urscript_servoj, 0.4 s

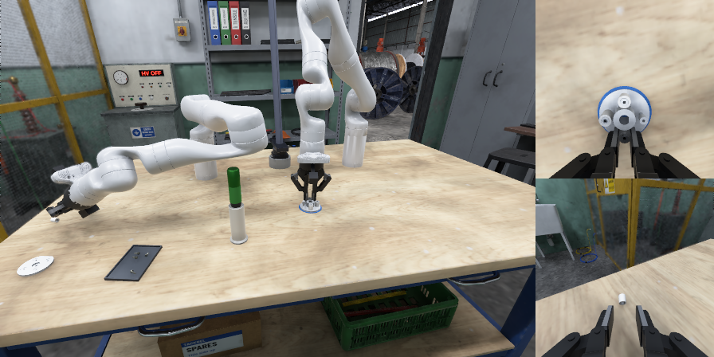R joints 23 91 79 105 -38 40 -69, 356 -710 59, -44 -75 -49, -87 50 0, 30. L joints 63 43 28 109 -31 37 -2, 371 26 31, -1 1 -100, -24 -97 0, 13. Camera 1072 -216 415, -91 13 -40, 16 99 -2
servoj([0.4038, 1.5821, 1.3769, 1.8343, -0.6656, 0.6975, -1.2052]) # right
rq_move(166) # right
servoj([1.0936, 0.7429, 0.4824, 1.8949, -0.5494, 0.6485, -0.0297]) # left
rq_move(217) # left

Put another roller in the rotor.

rq_move(168) # right
servoj([1.0917, 0.7457, 0.4808, 1.8936, -0.5519, 0.6474, -0.0294]) # left
rq_move(174) # left
